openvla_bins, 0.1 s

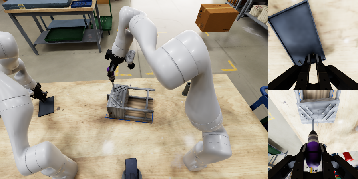R -125 -100 738, -39 53 76, -19 76 -63, 33. L -658 69 968, 0 63 77, -100 2 -2, 12. Camera 821, 0 -63 -77

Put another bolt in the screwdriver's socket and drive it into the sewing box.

128 128 128 128 128 128 65 129 128 129 128 128 128 36
